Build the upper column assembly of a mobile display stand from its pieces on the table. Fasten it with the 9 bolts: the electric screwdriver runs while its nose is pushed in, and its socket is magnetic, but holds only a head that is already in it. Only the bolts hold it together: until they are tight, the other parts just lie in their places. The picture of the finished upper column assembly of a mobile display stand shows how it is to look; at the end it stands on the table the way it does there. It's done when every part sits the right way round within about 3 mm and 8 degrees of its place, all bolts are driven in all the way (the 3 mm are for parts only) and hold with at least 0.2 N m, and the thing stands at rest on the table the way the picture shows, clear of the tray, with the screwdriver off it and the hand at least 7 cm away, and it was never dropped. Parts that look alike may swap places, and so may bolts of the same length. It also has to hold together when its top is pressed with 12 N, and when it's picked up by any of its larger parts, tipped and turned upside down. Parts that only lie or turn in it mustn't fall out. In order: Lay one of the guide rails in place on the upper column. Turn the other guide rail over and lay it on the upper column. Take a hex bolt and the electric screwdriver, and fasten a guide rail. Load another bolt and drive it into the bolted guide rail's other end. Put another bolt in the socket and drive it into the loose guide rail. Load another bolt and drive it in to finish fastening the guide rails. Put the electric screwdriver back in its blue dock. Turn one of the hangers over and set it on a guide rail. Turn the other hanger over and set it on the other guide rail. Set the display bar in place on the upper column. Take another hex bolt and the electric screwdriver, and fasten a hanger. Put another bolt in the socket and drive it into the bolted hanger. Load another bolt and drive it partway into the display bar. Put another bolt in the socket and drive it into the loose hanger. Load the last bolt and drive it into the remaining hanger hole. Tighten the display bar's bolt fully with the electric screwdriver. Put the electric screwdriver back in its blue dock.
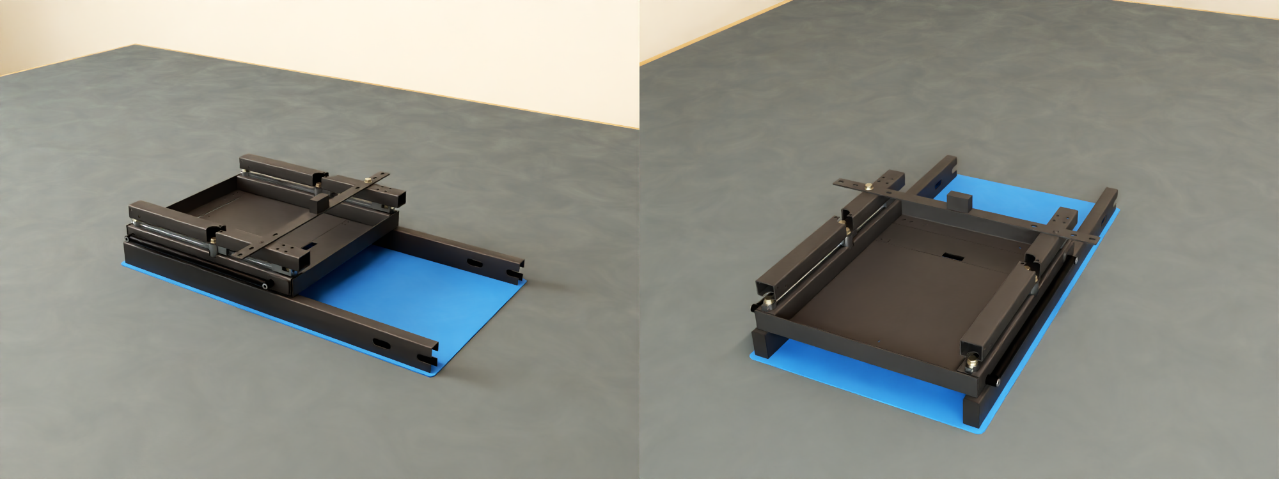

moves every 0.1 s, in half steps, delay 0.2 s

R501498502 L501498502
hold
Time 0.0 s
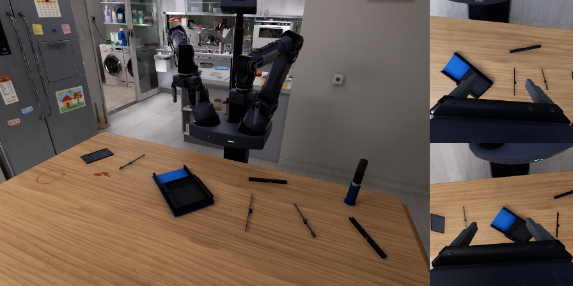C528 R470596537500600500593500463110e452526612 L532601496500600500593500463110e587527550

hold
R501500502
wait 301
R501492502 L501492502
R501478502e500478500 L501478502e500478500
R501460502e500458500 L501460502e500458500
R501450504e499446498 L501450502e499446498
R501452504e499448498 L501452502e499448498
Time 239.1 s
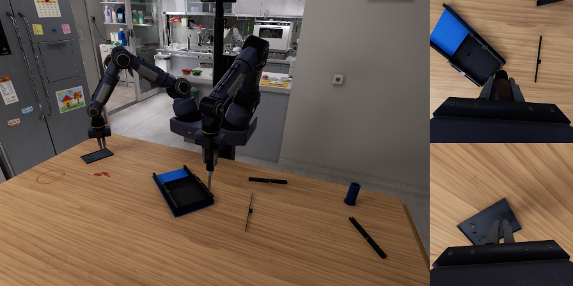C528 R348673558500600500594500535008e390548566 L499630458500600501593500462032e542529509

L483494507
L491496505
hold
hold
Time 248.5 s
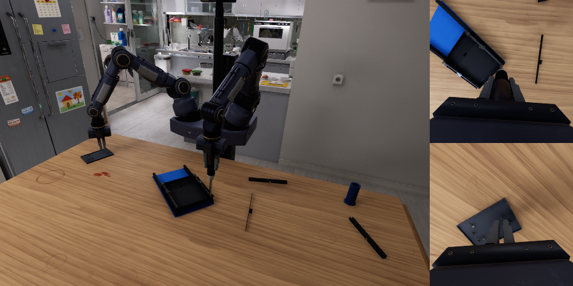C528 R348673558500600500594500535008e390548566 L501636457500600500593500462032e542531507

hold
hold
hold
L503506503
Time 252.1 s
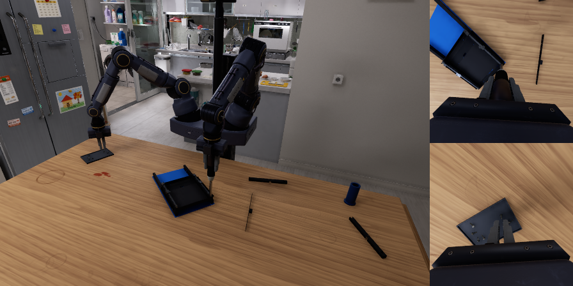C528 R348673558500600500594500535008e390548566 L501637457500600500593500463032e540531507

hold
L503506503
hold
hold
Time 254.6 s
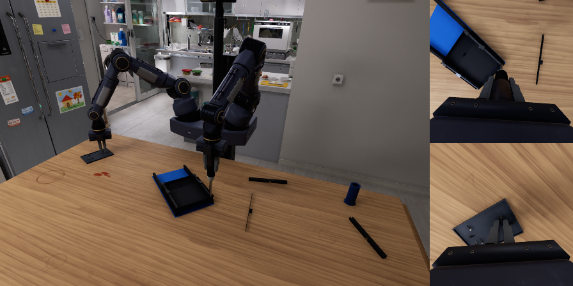C528 R348678557500600500594500535008e389552564 L501637457500600500593500463032e540531507

R501504502
hold
R502500499500500500492
hold
hold
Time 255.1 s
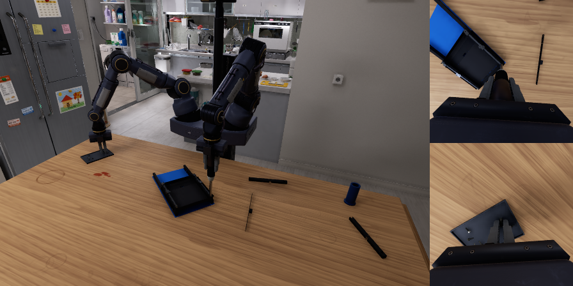C528 R348679558500600500594500535008e388553564 L501637457500600500593500463032e540531507

hold
hold
R502500501
hold
hold
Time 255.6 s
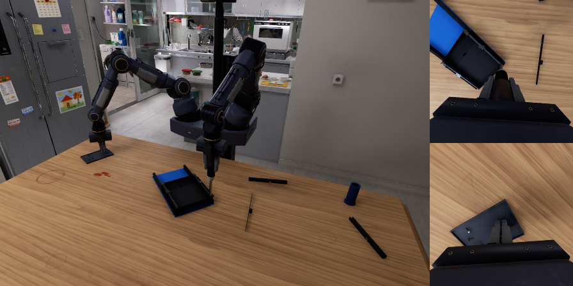C528 R348679557500600500594500535002e388553564 L501637457500600500593500463032e540531507

hold
hold
hold
hold
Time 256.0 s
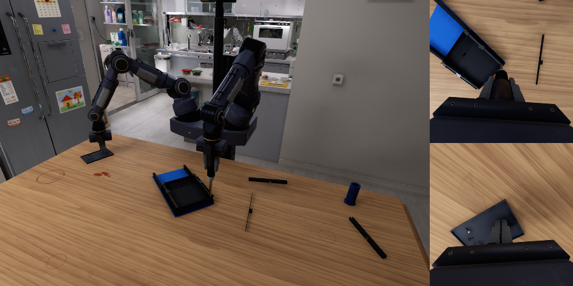C528 R348679557500600500594500535002e388553564 L501637457500600500593500463032e540531507

hold
hold
hold
hold
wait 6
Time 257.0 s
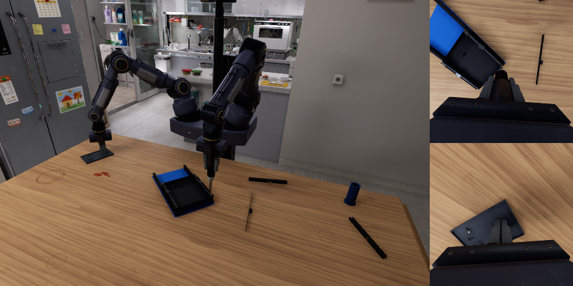C528 R348679557500600500594500535002e388553564 L501637457500600500593500463032e540531507

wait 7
R502496501500500500509
R502488501
R504474499
R511460495499506496500
R522454488500514492500
R543456476501528481500
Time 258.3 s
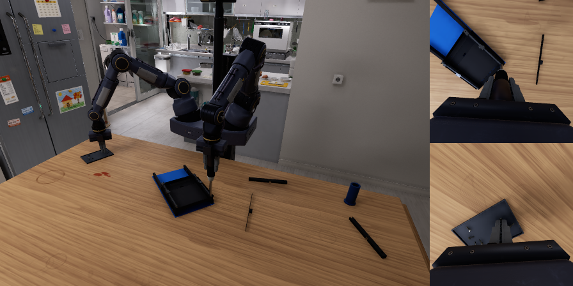C528 R349677557500600500594500535002e389551564 L501637457500600500593500462032e540531507

R565466464501540473509
R582476452501550465500
R595482445499558459500e513502480
R598484442501562458500
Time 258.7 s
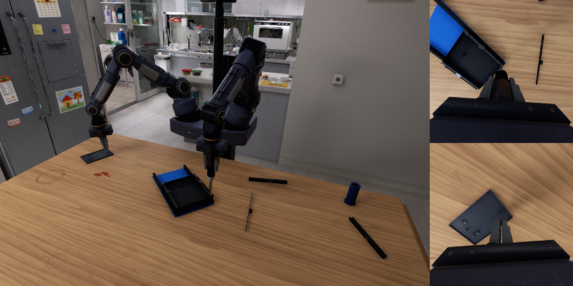C528 R356669553512599499598489517002e394546563 L501637457500600500593500463032e540531507

R597486444503560458500
R597488444507558457500
R597488444512556453500
R595484445518552452500
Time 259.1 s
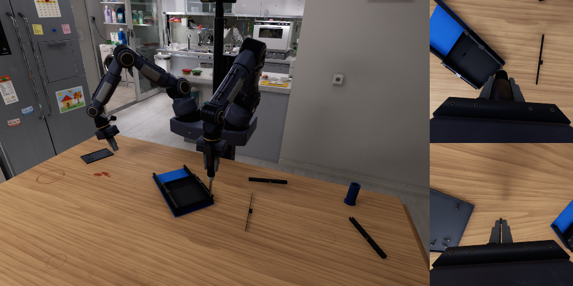C528 R378665540540591488586458471002e396547559 L501637457500600500593500463032e540531507

R597482444523550448500
R597480444525548447500e504524470
R593478447525546449500
R593478447527544449500
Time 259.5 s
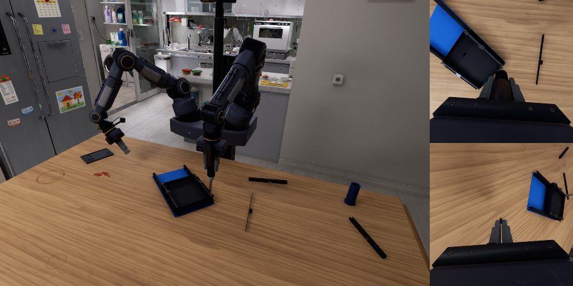C528 R396663529561577481555441441002e396550556 L501637457500600500593500463032e540531507

R595480447529540446500
R595482447535534445500e506538463
R593480447538528444500
R591478448540524443500
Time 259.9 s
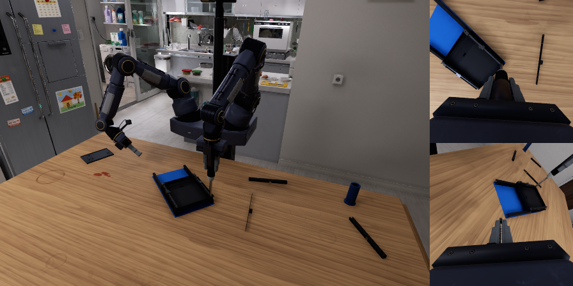C528 R415659518578556472511443418002e397555550 L501637457500600500593500463032e540531507

R586478451538522444500
R582478451537520446500
R570482454534518451500
R554486464525514464500
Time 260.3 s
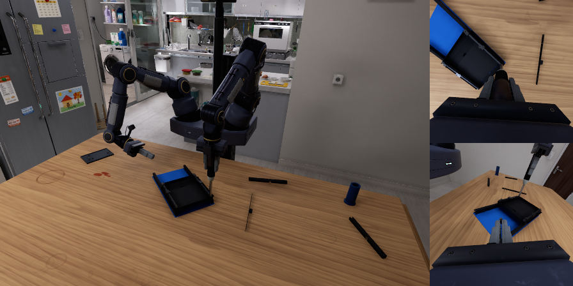C528 R434654507591529469477472407002e399563543 L501637457500600500593500463032e540531507

R533490478516510477500
R518494489e508510490
hold
hold
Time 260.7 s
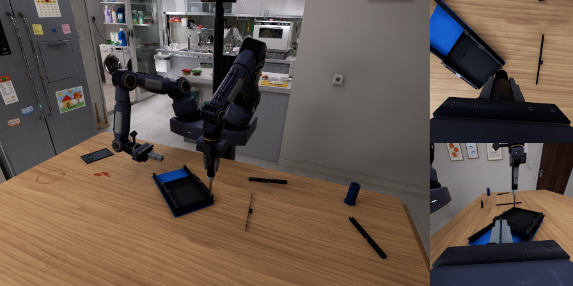C528 R446651499593510463463499407002e400570539 L501637457500600500593500462032e540531507

R499498502500500500500
hold
hold
hold
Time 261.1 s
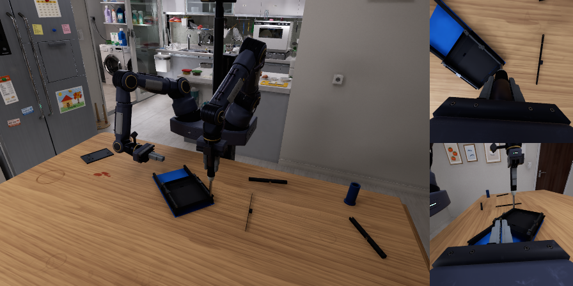C528 R446651499593509463463500407002e400570538 L501637457500600500593500463032e540531507

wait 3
L503502503
L503494503
L503482503
L503464503
L500444506
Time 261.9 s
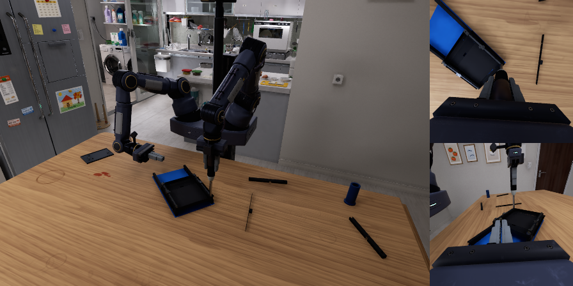C528 R446651499593509463463500407002e400570538 L502637457499600500593501463032e540531508

L492438510
L481446520
L460454530
L439462544
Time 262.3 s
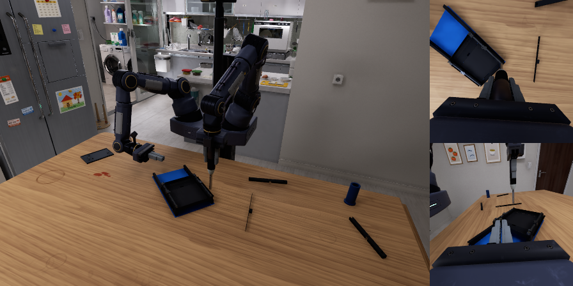C528 R446651499593510463463500407002e400570538 L501627458500600501593501463032e542527513

L425470558
L420474564
L418474562
L418474558
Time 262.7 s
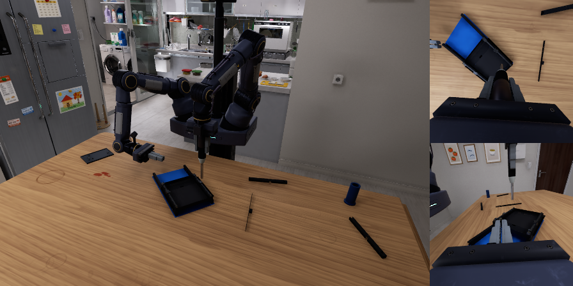C528 R446651499593510463463500407002e400570538 L490620466500600501593500462032e538524516

L418472558
L422472557
L423474559
L425478558
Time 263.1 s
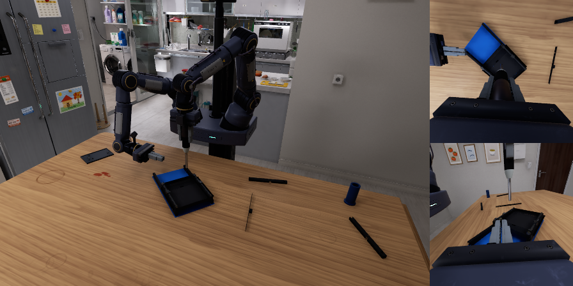C528 R446651499593509463463500407002e400570538 L471614480500600501593500463032e529523521

L427484558
L435492551
L450504543
L467510530
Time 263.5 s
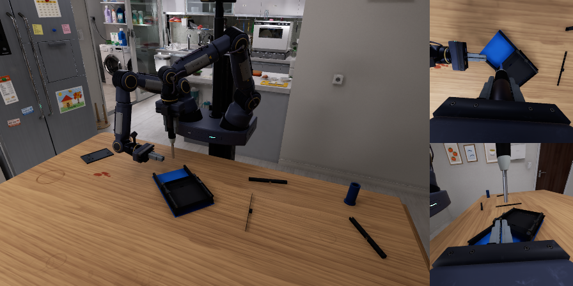C528 R446651499593509463463500407002e400570538 L457611490500600501593500463032e522523524

L481508520
L489504511
hold
hold
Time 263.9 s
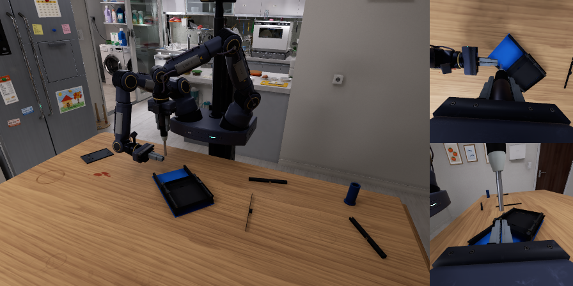C528 R445651499593509463463500407002e400570538 L448613497500600501593500463032e515525525

hold
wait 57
L501498502
L497498505
L492500508
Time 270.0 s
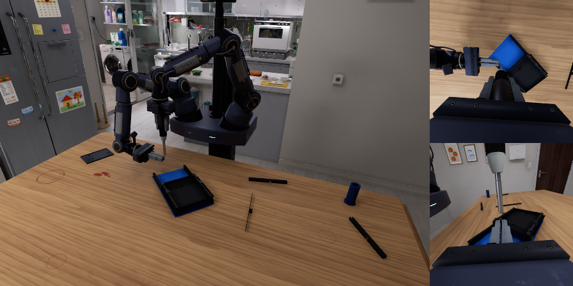C528 R445651499593509463463500407002e400570538 L448613497500600501593500462032e515525525

L488502510
L488504510
L494504508
L499504504
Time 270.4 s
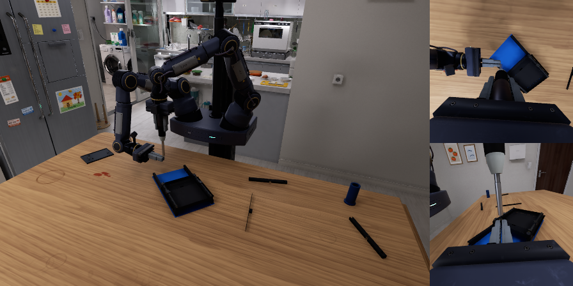C528 R445651499593509463463500407002e400570538 L445614498500600501593500462032e513526526

L502502501
L504502501
L504504501
L504506501
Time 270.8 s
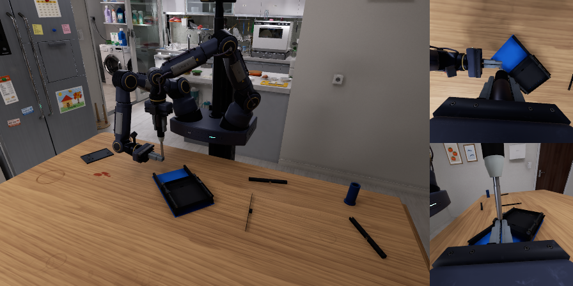C528 R445651499593510463463500407002e400570538 L445615499500600501593500462032e513526526

L504508499
L504508499
L504508501
hold
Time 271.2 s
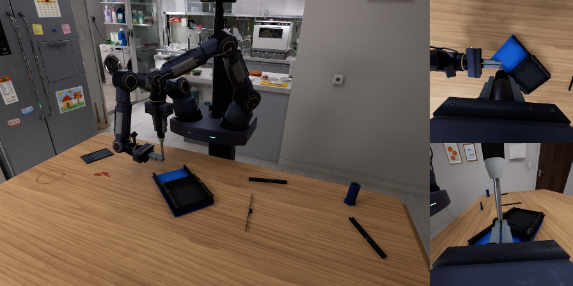C528 R445652499592510463463500407003e400570538 L445616499500600501593501462032e512527525

hold
L502504501
hold
hold
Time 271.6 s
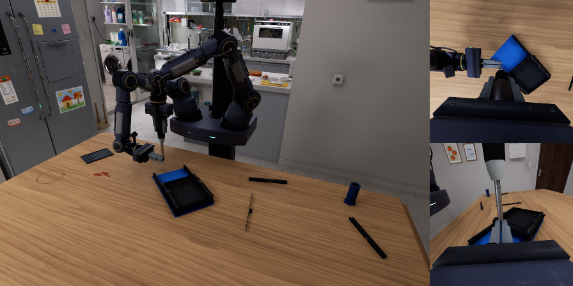C528 R445652499592510463463500407003e400570538 L445617499500600500593500463032e512527525

L503498503
L501494504
hold
hold
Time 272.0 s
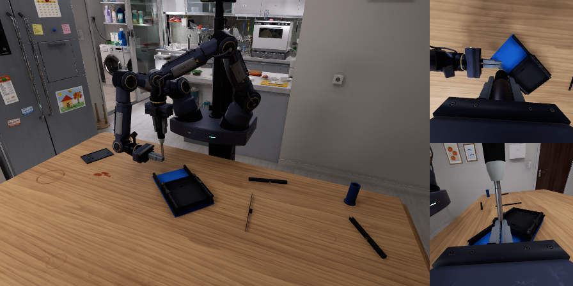C528 R445652499593510463463500407003e400570538 L445616499500600500593500463032e512527526

hold
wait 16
R504498501500500500515
R504498501500500500510
hold
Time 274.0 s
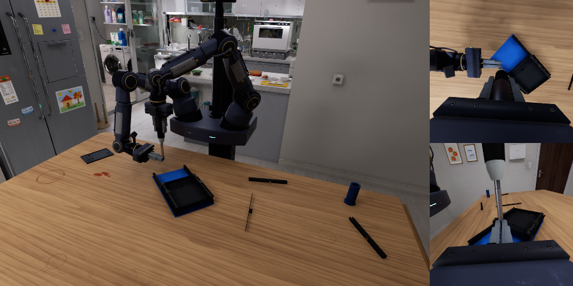C528 R445651499593510463463500407002e400570538 L445616499500600500593500462032e512527526

hold
R499498502 L506496500
R489498505 L512494499
R478498510 L526492497
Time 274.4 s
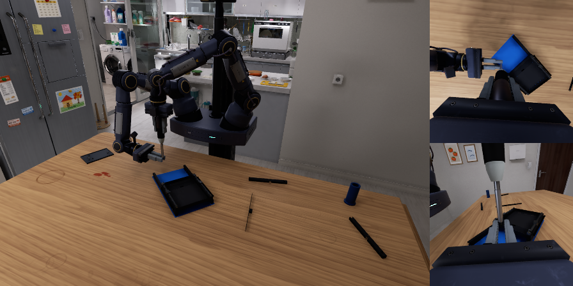C528 R446651499593509463463500407013e400570538 L445617499500600501593500462032e512527525

R465496516499500504500 L542494493
R458488522499498513500 L557500488
R457480526497494526500 L571508487
R460470530495490543500 L581514486
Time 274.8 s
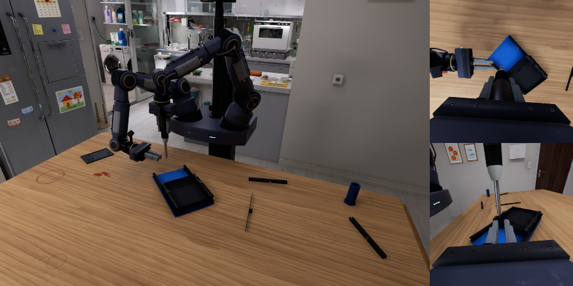C528 R440651501592511464463499407012e399569540 L450616498500600501593500462032e516525525

R465460532496486559500 L583518485
R470452535497484571500e576364543 L579522485
R469448538495480578500 L571526487
R469446538496478578500 L558528490
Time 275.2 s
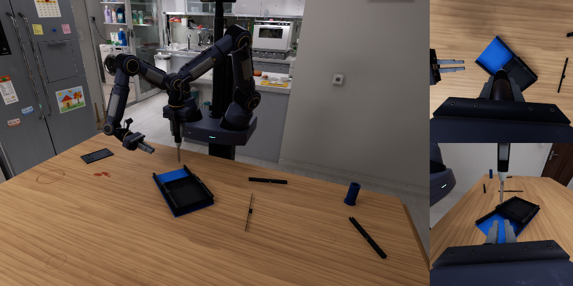C528 R431644507586540469473485405012e403553546 L466620494500600501593501462032e526521525

R463444537500474577500 L540528493499500498500
R463442537506470573500 L526526495
R461442538509466572500 L514520498
R463442537511466570500e584448564 L508512500
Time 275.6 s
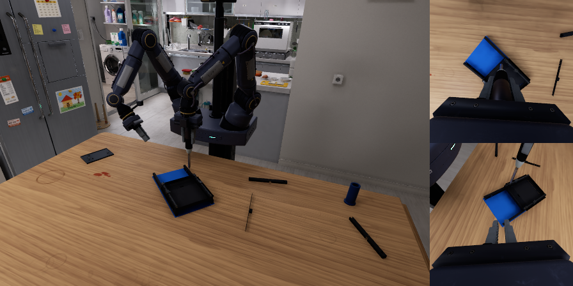C528 R424634515557580480500476403012e421527560 L477626492500600500593500462032e532521524

R466444536512466565500
R471450531512470559500
R477462521510478543500 L502496501
R485474512507488527500
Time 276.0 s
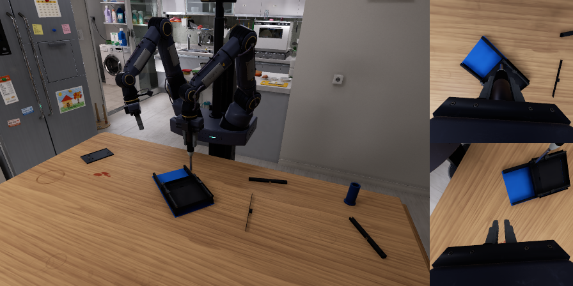C528 R416621523512599496534493406012e440514577 L478629492500600500593500462032e531521523

R491488507504494513500
hold
hold
hold
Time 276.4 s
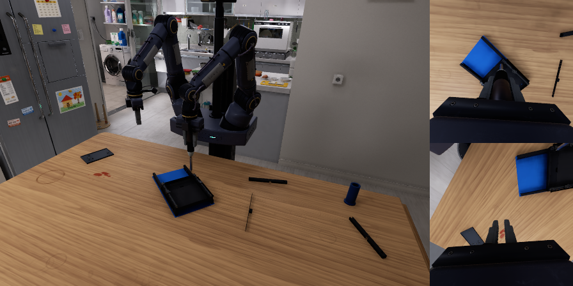C528 R414618524500600500540500408012e444513580 L478629492500600500593500462032e531521523

hold
hold
hold
hold
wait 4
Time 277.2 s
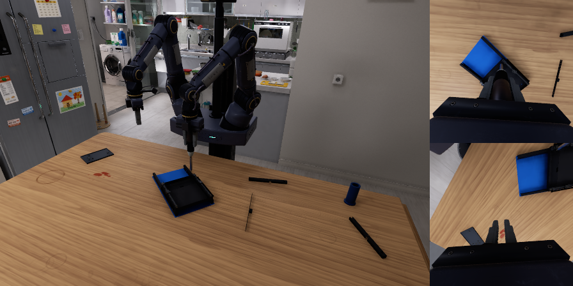C528 R414618524500600500540500408012e444513580 L478629492500600500593500462032e531521523

hold
hold
hold
hold
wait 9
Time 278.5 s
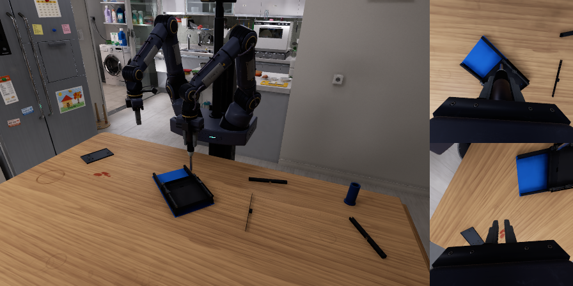C528 R414618524500600500540500408012e444513580 L478629492500600500593500462032e531521523

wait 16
L503500503
L510502508
L515506510
L515512510
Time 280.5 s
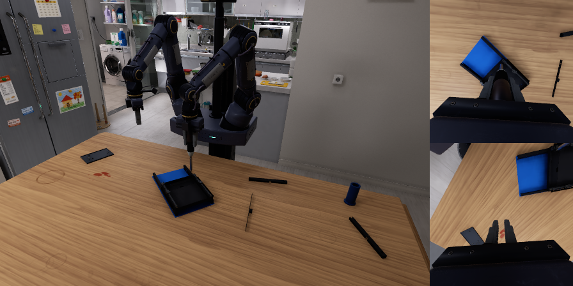C528 R414618524500600500540500408012e444513580 L478629492500600500593500462032e531521523

L510516508
L505514503
L502508501
L502504501
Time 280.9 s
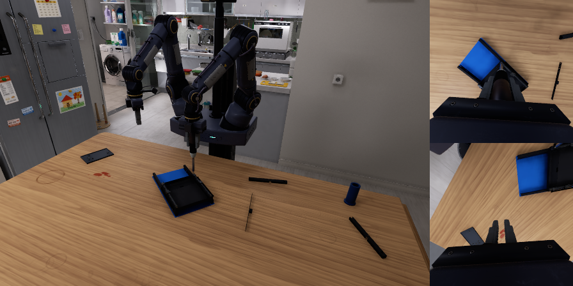C528 R414618524500600500540500408012e444513580 L481632493500600500593500462032e532521523

hold
L501500502
L501500502
L501500502
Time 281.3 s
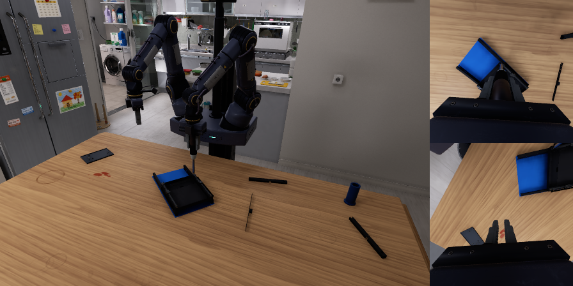C528 R414618524500600500540500408012e444513580 L481634493500600501593500462032e531522522

L501500502
L502500501
hold
L502498501
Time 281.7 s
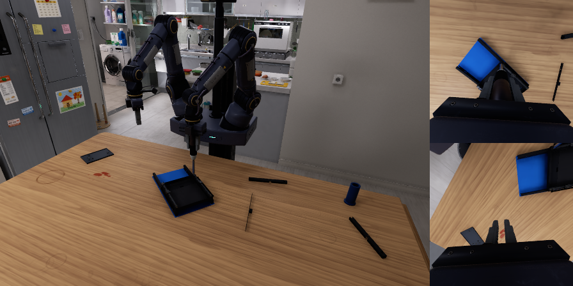C528 R414618524500600500540500408012e444513580 L481634493501600501593500462032e531522522

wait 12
L501498502
L501500502
L502500501
L502500501
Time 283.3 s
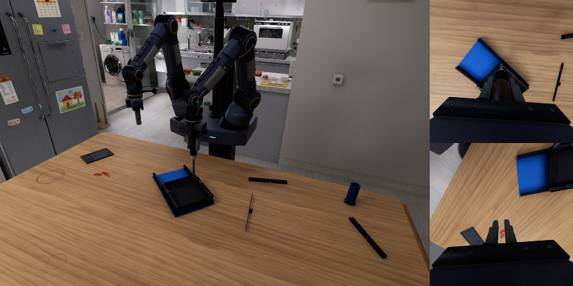C528 R414618524500600500540500408012e444513580 L481635493500600501593500462032e530522522

L503502503
hold
L502500501
hold
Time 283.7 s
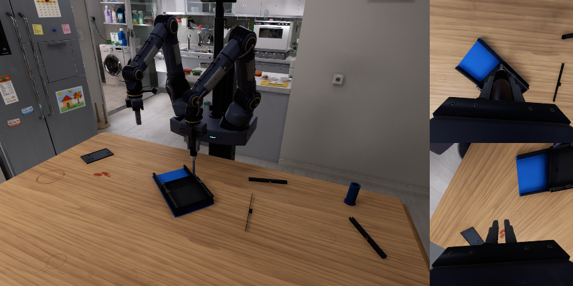C528 R414618524500600500540500408012e444513580 L481635493500600501593500462032e530522521

L502502501
hold
hold
hold
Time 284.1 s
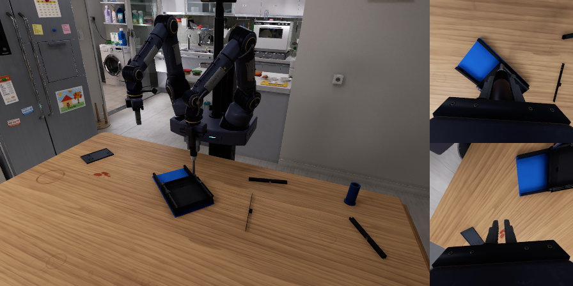C528 R414618524500600500540500408012e444513580 L481636493500600501593500462032e530522521

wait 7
L502502501
L502504501
hold
L503504503
L503504503
hold
L503506503
